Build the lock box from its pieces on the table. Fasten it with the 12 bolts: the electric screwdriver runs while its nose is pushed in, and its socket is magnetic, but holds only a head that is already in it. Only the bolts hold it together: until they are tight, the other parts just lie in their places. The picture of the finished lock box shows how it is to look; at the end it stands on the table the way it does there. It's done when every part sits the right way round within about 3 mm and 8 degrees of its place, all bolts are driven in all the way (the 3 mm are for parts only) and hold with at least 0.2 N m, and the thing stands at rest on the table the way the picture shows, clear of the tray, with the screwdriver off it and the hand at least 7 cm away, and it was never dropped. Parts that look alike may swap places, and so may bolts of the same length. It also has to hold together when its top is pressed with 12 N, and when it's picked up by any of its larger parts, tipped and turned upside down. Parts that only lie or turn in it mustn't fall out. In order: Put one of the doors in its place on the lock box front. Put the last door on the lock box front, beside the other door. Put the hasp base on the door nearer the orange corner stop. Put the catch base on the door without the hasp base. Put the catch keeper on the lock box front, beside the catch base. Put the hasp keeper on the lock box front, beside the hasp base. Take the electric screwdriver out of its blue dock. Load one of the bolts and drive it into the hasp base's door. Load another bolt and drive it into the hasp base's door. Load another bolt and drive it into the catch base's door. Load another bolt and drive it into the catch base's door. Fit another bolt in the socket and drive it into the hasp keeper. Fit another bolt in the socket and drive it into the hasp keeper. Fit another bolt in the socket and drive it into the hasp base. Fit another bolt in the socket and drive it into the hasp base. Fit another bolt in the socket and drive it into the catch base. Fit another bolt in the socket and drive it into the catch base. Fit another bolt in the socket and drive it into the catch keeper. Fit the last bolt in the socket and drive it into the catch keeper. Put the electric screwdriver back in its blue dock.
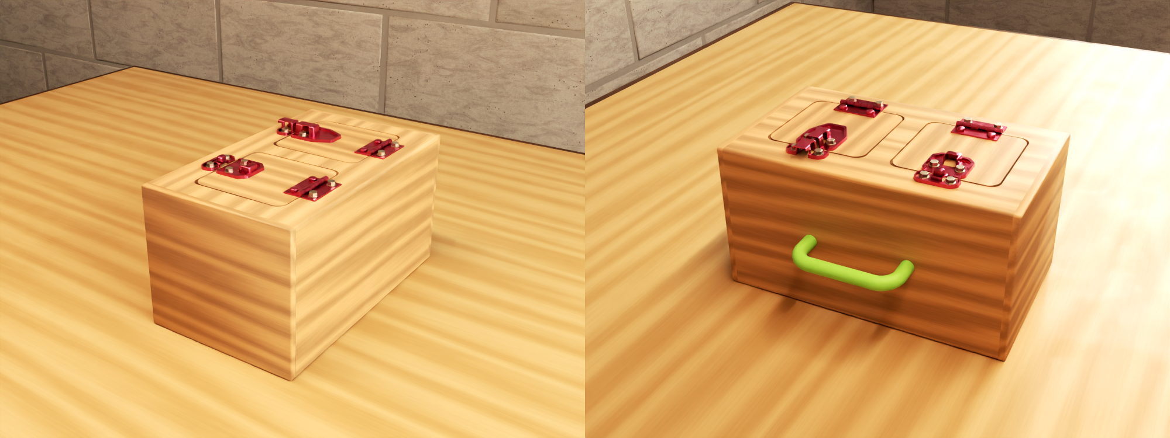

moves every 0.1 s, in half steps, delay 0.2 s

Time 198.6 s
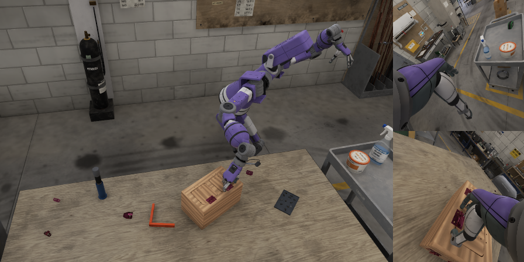C540 R554807502499600507427504432042t515510614i516591617m506543574r490540566e552752589 L747728699501600501415500553096t515512623i521394624m504394625r487393622e723735761

R490478527i500490493
R491484524t500504499i500493499m500500499
R493492514t499500500i500498498m499500500
R496496506t500499500m500500501
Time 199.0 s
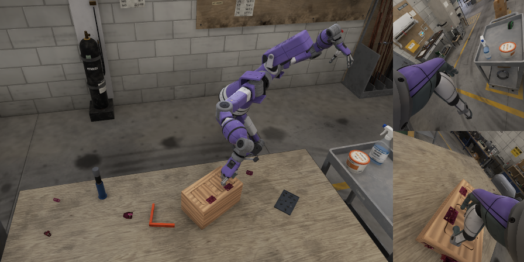C540 R552803507500600509427506432031t516516607i516580609m506543574r490540566e547752593 L747728699501600501415500553096t515512623i521394624m504394625r487393622e723735761

Rm500500501
hold
hold
hold
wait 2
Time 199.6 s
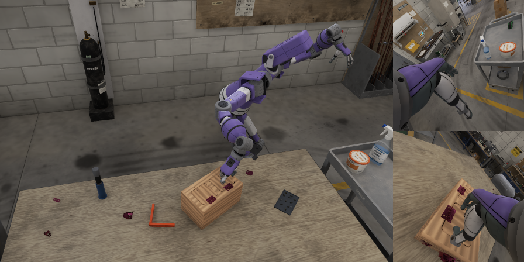C540 R552802508500600509427506432031t516515607i516579608m506543575r490540566e547752594 L747728699501600501415500553096t515512623i521394624m504394625r487393622e723735761

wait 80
R500498500
R500494500
R503488501
R503480501
R500466500
R499450498
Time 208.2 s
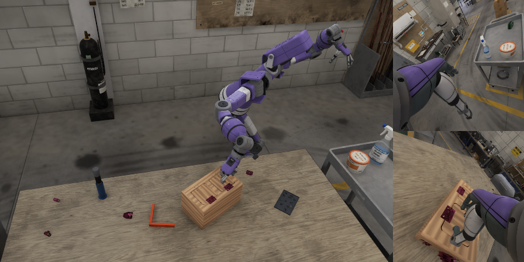C540 R552800508500600509427506432031t516515607i516579608m506543575r490540566e547752594 L747728699501600501415500553096t515512623i521394624m504394625r487393622e723735762

R499436498
R500428500
R500430500
R500438500
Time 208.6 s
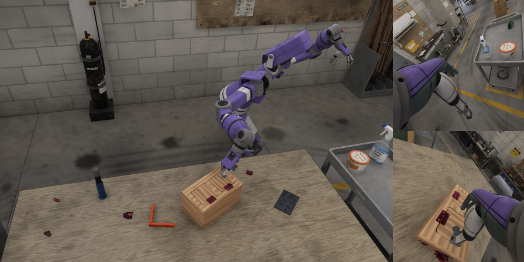C540 R552787508500600509427506432031t516515607i516579608m506543575r490540566e548750593 L747728699501600501415500553096t515512623i521394624m504394625r487393622e723735761

R500452500500500500500e512500488
R500466500
R500482500
R500492500
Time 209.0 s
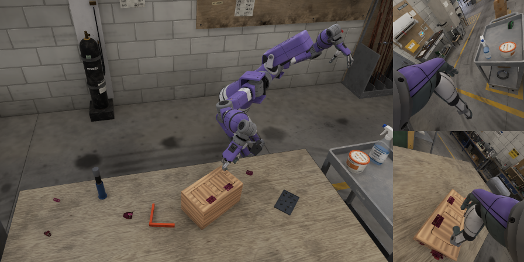C540 R552776508500600509427506432031t516515607i516579608m506543575r490540566e550749591 L747728699501600501415500553096t515512623i521394624m504394625r487393622e724736761

hold
hold
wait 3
R505498497500498500500
R514492496500494500500
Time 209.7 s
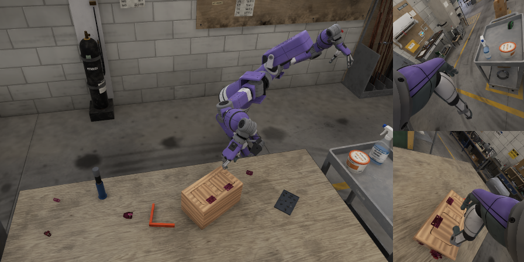C540 R552775508500600509427506432031t516515607i516579608m506543575r490540566e550749591 L747728699501600501415500553096t515512623i521394624m504394625r487393622e724736761

R523486493498488501500
R534482488496482502500e503490496
R547478487496476502500 Le500500500
R559474486496472502500e510484493
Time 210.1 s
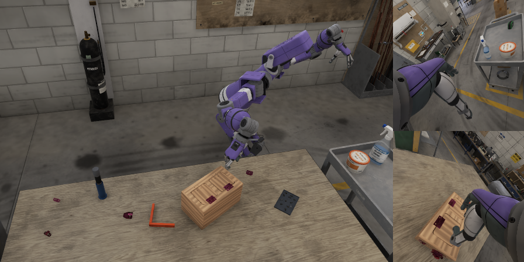C540 R557772507498600507433505426031t516515607i516579608m506543575r490540566e551748590 L747728699501600501415500553096t515512623i521394624m504394625r487393622e723735762

R570472485495466503500 Le502504495
R584472487495460503500e514482491
R595474491495456504500 Le502504495
R608476494497452504500e519478489
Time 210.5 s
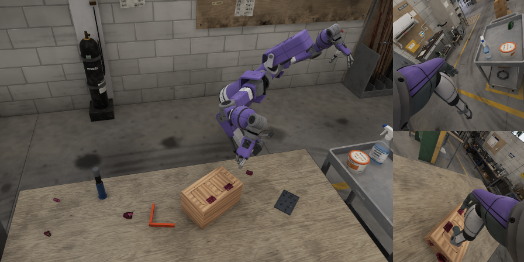C540 R572766503495600503454500411031t516515607i516579608m506543575r490540566e554746587 L747728699501600501415500553096t515512623i521394624m504394625r487393622e723736762

R616484499497448504500 Le502506495
R625486508496444502500e521482488
R629496517496442502500 Le504506494
R633500526498440501500
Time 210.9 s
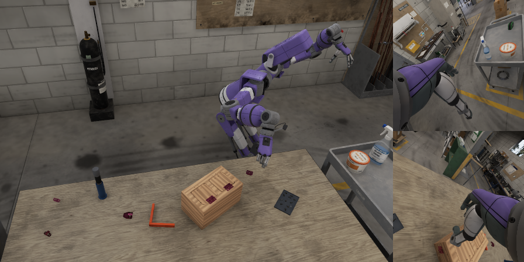C540 R596763503491600498491497400031t516515607i516579608m506543575r490540566e559744584 L747728699500600501415500553096t515512623i521394624m504394625r487393622e723735762

R634514537500438500500
R631512545499438498500
R622518554498440496500e523516487
R615522563499440494500e521528488 Le500500500
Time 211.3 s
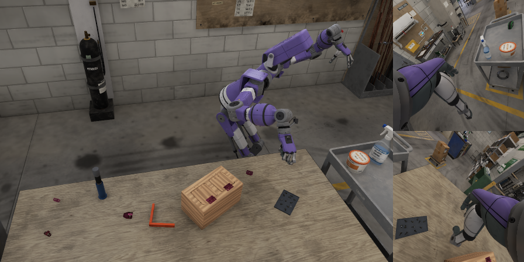C540 R625764511493599493536496407031t516515607i516579608m506543575r490540566e564743581 L747728699501600501415500553096t515512623i521394624m504394625r487393622e724736761

R604524566501442493500e518530492
R592520570502444490500e513528494
R579520571501448488500e507530497 Le500496504
R566518571500454487500e503532501
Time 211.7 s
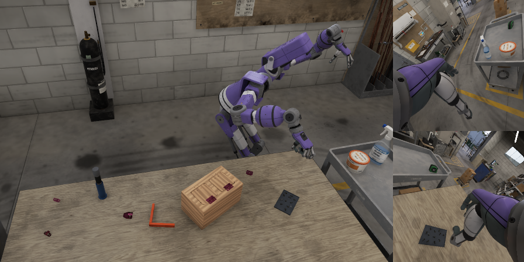C540 R649769525500600491572494431031t516515607i516579608m506543575r490540566e569750579 L747728699501600501415500553096t515512623i521394624m504394625r487393622e724737760

R552516569500458485500e498534505 Le502496504
R540512563500460485500e494534507 Le503494507
R531510558500464485500e493530510 Le505494506
R525506554499470483500e491528513 Le509498505
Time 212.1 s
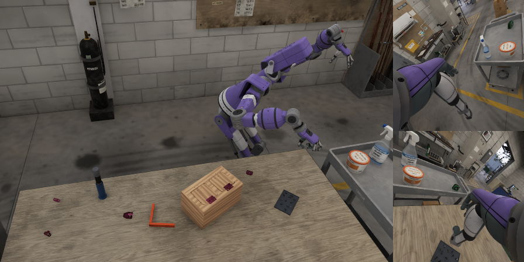C540 R661774540513599493590486458031t516515607i516579608m506543575r490540566e569757578 L747728699501600501415500553096t515512623i521394624m504394625r487393622e722736761

R517502550500474485500e490528516 Le511496506
R511494548499476483500e489526518 Le514494507
R510494555498472481500e486528522 Le515494508
R513504560497470479500e485538525 Le515496508
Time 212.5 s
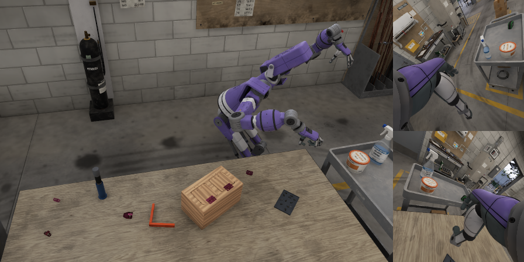C540 R664774547520598493593479471031t516515607i516579608m506543575r490540566e567759579 L747727699501600501415500553096t515512623i521394624m504394625r487393622e722736760

R513510562497470479500e487546524 Le514498507
R513508556498472481500e490542522 Le514496507
R512508545500478485500e497536521 Le514496507
R505502520e503518516 Le513496505
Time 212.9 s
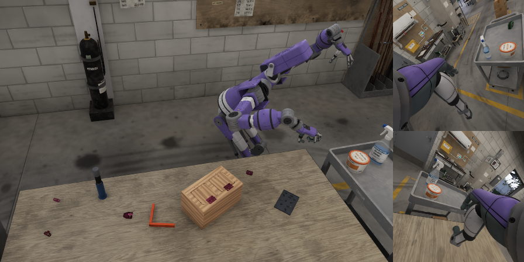C540 R665773555530595494594469485031t516515607i516579608m506543575r490540566e563763582 L747728699501600501415500553096t515512623i521394624m504394625r487393622e722736760

R500502504502498499500e505508515 Le513496505
Re507506515 Le513496505
R500500500500500500500e509506514 Le511496506
Re509506514 Le511496506
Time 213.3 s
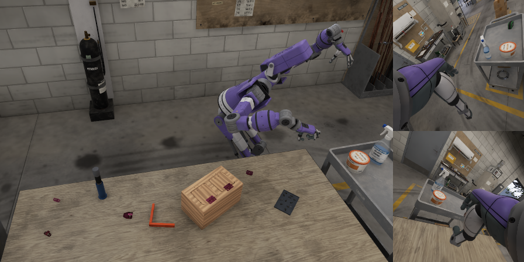C540 R666774558534594496593466489031t516515607i516579608m506543575r490540566e562765582 L747728699501600501415500553096t515512623i521394624m504394625r487393622e722736760

Re509504514 Le511496506
Re509504514 Le513496505
Re509504514 Le513496505
Re509504514 Le511496506
hold
Rt500501500i500499500
R493506499501502502500
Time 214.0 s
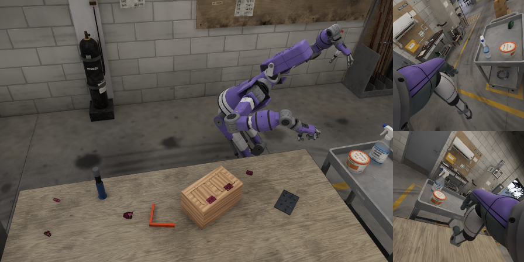C540 R666774558534594496593466489031t516515607i516579608m506543575r490540566e562765582 L747728699501600501415500553096t515512623i521394624m504394625r487393622e722736760

R482512499501504502500
R467520500500508504500e475516518
R454530501501512506500e463516526
R441540501502516508500e453518537
R428548501502518510500e445516548
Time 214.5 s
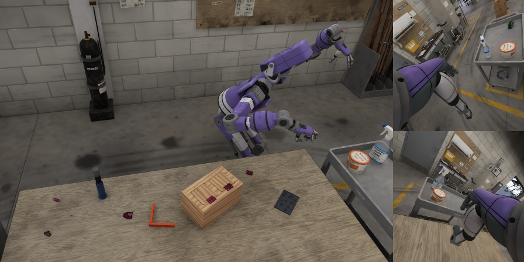C540 R661777558531595494594468485030t516516607i516578608m506543575r490540566e557768586 L747727699501600501415500553096t515512623i521394624m504394625r487393622e722736761

R421550501502520510500e440506556
R420554504503520512500
R420552504503522512500
R418556503505522511500
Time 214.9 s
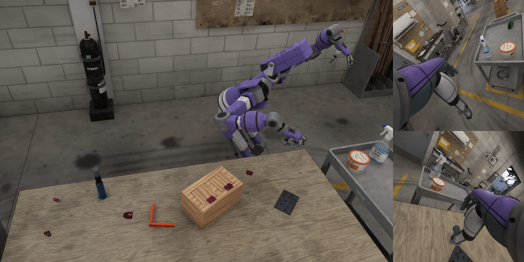C540 R645788558524597492592475471030t516516607i516578608m506543575r490540566e545772598 L747728699501600501415500553096t515512623i521394624m504394625r487393622e722736761

R418556503505520511500
R419554502505520511500
R419554502505520511500e468516564
R417554501507522510500
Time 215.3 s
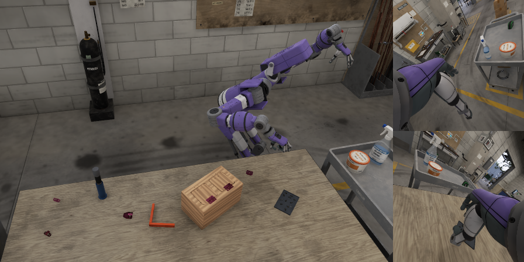C540 R627800559515599492588483456030t516516607i516578608m506543575r490540566e536775612 L747728699501600501415500553096t515512623i521394624m504394625r487393622e722736761

R416552499506522508500
R416554499507522510500e481508559
R420554500507520510500
R425550500506520508500
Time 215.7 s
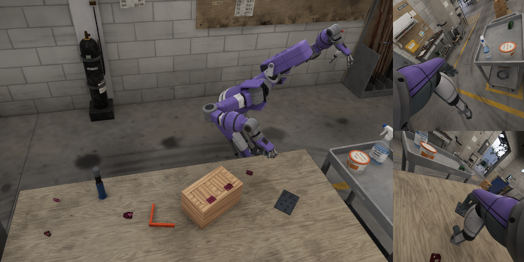C540 R608811559507600495580491441030t516516607i516578608m506543575r490540566e530778626 L747728699501600501415500553096t515512623i521394624m504394625r487393622e722736760

R434544500505518506500e492504539
R443536500505514506500
R461526501504510505500
R476516500504506503500e495488509
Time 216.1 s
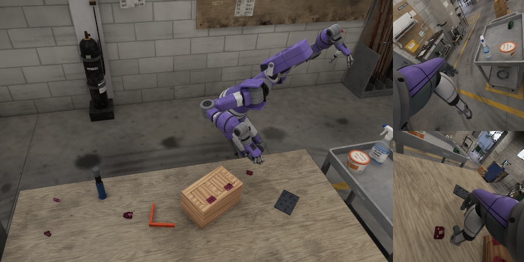C540 R593822559502600499572498430030t516516607i516578608m506543575r490540566e528778635 L747728699501600501415500553096t515512623i521394624m504394625r487393622e722736760

R489508501
hold
hold
hold
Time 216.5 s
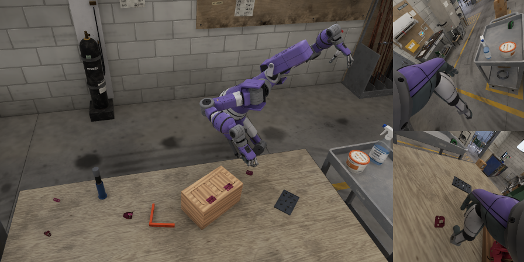C540 R588825559500600501569500428030t516516607i516578608m506543575r490540566e527777636 L747728699501600501415500553096t515512623i521394624m504394625r487393622e722736760

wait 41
Lm500503500
Li498500500m500520498r500513502
Li496500500m500547483r500540494
Li495500500m502556459r502562468
Lm502540454r503552450
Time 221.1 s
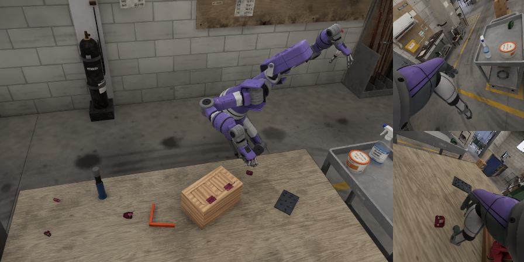C540 R588825559500600501569501428030t516516607i516578608m506543575r490540566e527777636 L747728699501600501415500553092t515512623i519394624m504416622r487409623e722736760

Li498500500m502517466r503525453
Lr501505474
hold
Lm500500499r500500496
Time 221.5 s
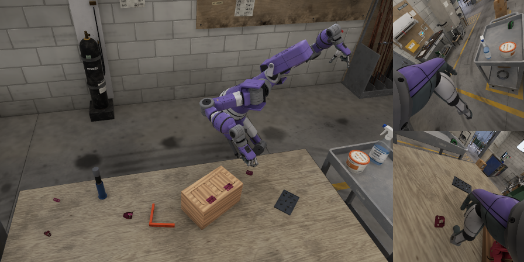C540 R588825559500600501569500428030t516516607i516578608m506543575r490540566e527777636 L747728699501600501415500553072t515512623i516395624m506457576r490460570e722736760

Lr500500498
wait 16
R502498499 L499502498t500496501i500503501
R508494498498498501500 L495506494500504500500t500491501i499509501
R520486500497496499500 L492512488500510500500t500489501i500511501e496500511
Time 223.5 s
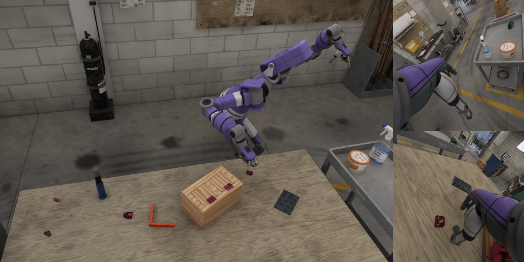C540 R588825559500600501569500428030t516516607i516578608m506543575r490540566e527777636 L747728699501600501415500553071t515512623i516395624m506457575r490460566e722736760

R537476498496490497500 L484520481500516500500t500488500i500512500
R552466498496486495500 L478528471498522501500t500489496i500513491e498508510
R565458498495484494500 L473536462498530501500t500488489i500513485
R577450499494482492500 L469540457498534501500t501487486i500510488
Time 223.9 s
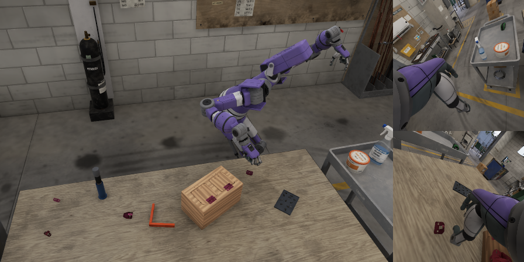C540 R596820559501600498574498433030t516516607i516578608m506543575r490540566e528776632 L743732694501600501422500562048t515497624i515411624m506457575r490460566e722738762

R581448500493480490500e517498446 L465544454499536503500t501484496i501508502m500500498r500500498
R585446498493478490500 L464544451499536503500t501478493i503519495m500500497r500500497e510522493
R583446499493478490500e526498437 L464544451498536501500t499500494i501502494m500500499r500500499
R582444497495478489500 L464544451498538501500t500507493i500495492m500500501r500500502e510518489
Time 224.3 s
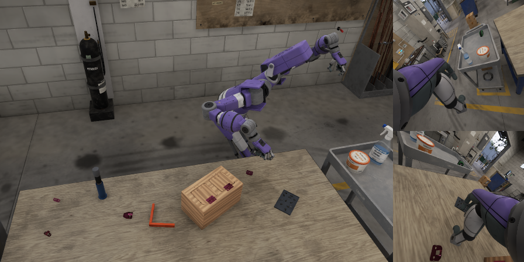C540 R613809558508599494583490445030t516516607i516578608m506543575r490540566e531774620 L736741685500600500440500580021t516477614i516427616m506457573r490460565e724742761

R581446498496478491500e534494436 L465548452501538502500m500500502r500500502
R582444497495478489500 L464544451499538503500i499495499e514522478
R582450497495480489500 L466548450499536503500
R583448499495480489500 L466546450499536503500
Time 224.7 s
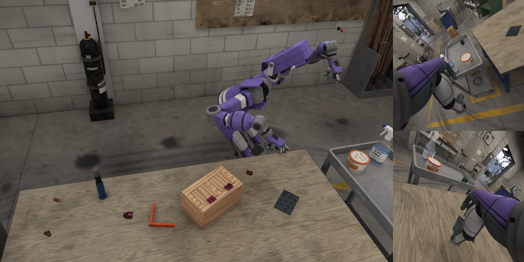C540 R631796558517598492590482459030t516516607i516578608m506543575r490540566e539773606 L728751674499600500465500594030t516484607i516422608m506457574r490460566e726746757

R585446498495478489500 L466544452498536501500
R582448497497478488500 L466546452498536501500
R577448495498480490500 L467544453501536502500
R573452495498482490500 L465544452501536502500
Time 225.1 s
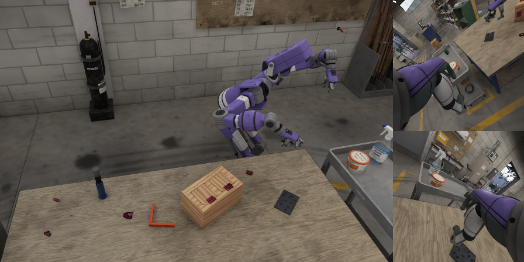C540 R650785558525597493593474475030t516516607i516578608m506543575r490540566e549767592 L720761663499600500492500600030t516484607i516422607m506457574r490460566e729753750

R563458497498484490500 L465544452499536503500
R550466499498488492500 L464546451499536503500
R535476499499492494500 L464544451500536500500
R522486499500494496500 L464544451500536500500
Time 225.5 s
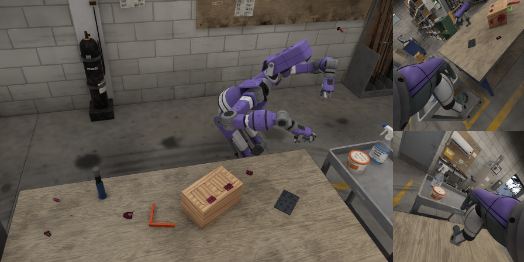C540 R664776557532595495594468487030t516516607i516578608m506543575r490540566e559762584 L713771653497600501520500598030t516484607i516422607m506457574r490460566e732759739

L465544452501536502500
L465546452501536502500
L464546451500536500500
L464544451498538501500e494520439
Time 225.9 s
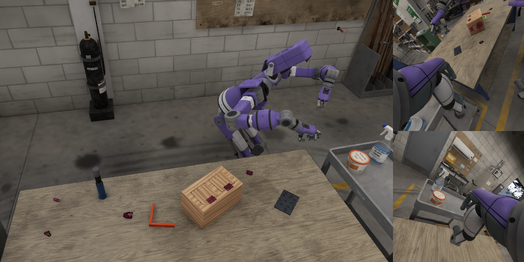C540 R667774557534594496593466489030t516516607i516578608m506543575r490540566e561761582 L705781642497600503546499589030t516484607i516422607m506457574r490460566e732764726

L465544452498538501500
L465544452501536502500
L465542452500534500500
L468542455500532500500
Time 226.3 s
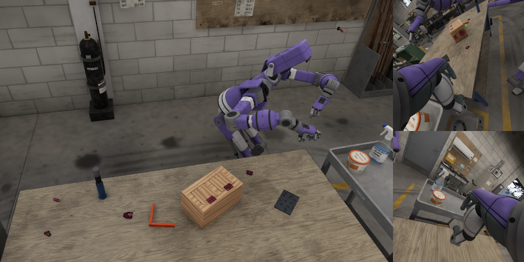C540 R667774557534594496593466489030t516516607i516578608m506543575r490540566e562762582 L697790632497600504569499572030t516484607i516422607m506457574r490460566e730769713

L471538461500530500500
L477528469500524500500
L484518481500516500500e490496474
L490512489500508500500
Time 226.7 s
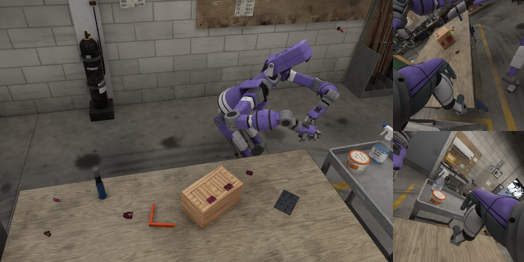C540 R667774557534594496593466489030t516516607i516578608m506543575r490540566e562762582 L691798623498600505583499556030t516484607i516422607m506457574r490460566e725773700

hold
hold
L500500500500500500500
hold
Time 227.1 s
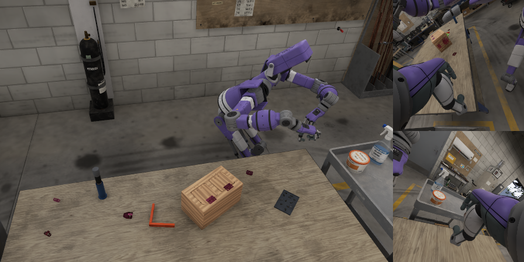C540 R667774557534594496593466489030t516516607i516578608m506543575r490540566e562762582 L689800622498600505585499552030t516484607i516422607m506457574r490460566e724772699

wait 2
B501500497
B503499490
R502500499 B505498480
L501500497 B508498471
B511497461
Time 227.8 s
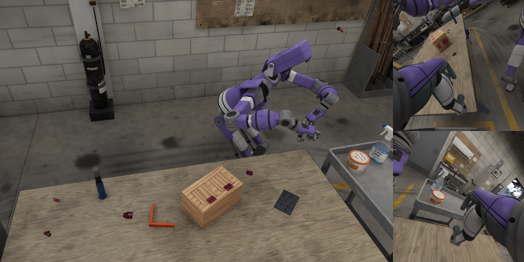C540 R664774555534594495593466487030t516516607i516578608m506543575r490540566e559762583 L688800620498600505586499551030t516484607i516422607m506457574r490460566e725772694

B513496453
B515495446
B517495439
B519495433
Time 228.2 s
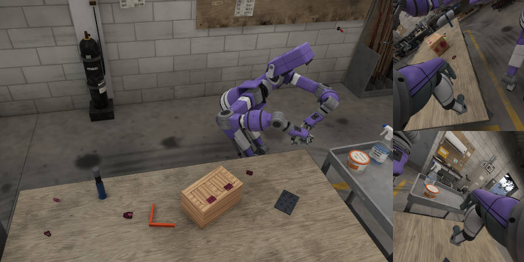C540 R649774546533594491591466476030t516516607i516578608m506543575r490540566e547762587 L681800607499600505592499540030t516484607i516422607m506457574r490460566e727772674

B520494429
B521493425
B522493420
B521493421
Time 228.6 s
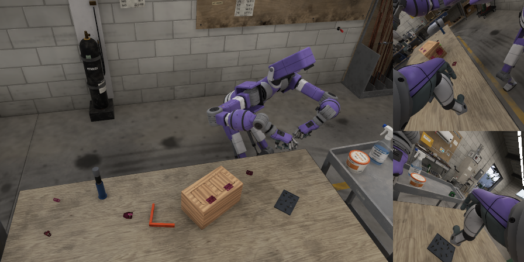C540 R623774535530594484584466458030t516516607i516578608m506543575r490540566e530762596 L666800588500600505598499520030t516484607i516422607m506457574r490460566e724772643

B522492419
B522492419
B522493422
B521494422
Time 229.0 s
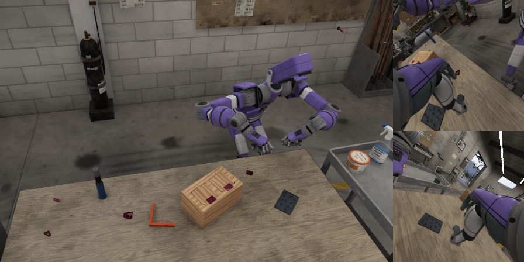C540 R588774529526594478571466439030t516516607i516578608m506543575r490540566e513762611 L643800570501600505600499496030t516484607i516422607m506457574r490460566e713772610

B520494426
B519494433
B517494438
B515495446
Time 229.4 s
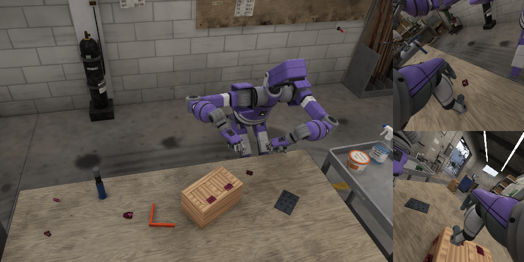C540 R556774531520594472555466424030t516516607i516578608m506543575r490540566e502762627 L619800559502600505596499473030t516484607i516422607m506457574r490460566e696772582

B513496452
B511497461
B508498470
B506499479
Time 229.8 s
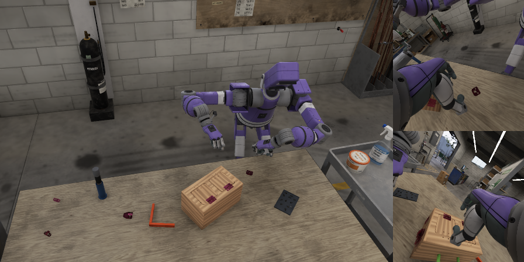C540 R533774537515594470543466416030t516516607i516578608m506543575r490540566e496762640 L600800554503600505591499458030t516484607i516422607m506457574r490460566e682772566

B503499488
hold
hold
hold
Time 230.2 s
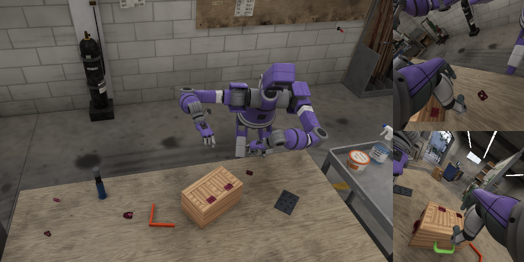C540 R526774540514594469538466414030t516516607i516578608m506543575r490540566e495762643 L594800553503600504588499453030t516484607i516422607m506457574r490460566e677772562

hold
hold
hold
hold
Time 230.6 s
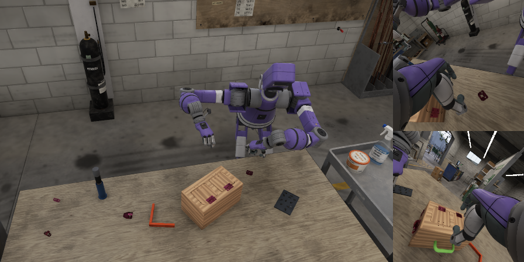C540 R526774540514594469538466414030t516516607i516578608m506543575r490540566e495762643 L594800553503600504588499453030t516484607i516422607m506457574r490460566e678772562

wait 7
L500508500
L500520500
L500536500
L501552497
L502572499
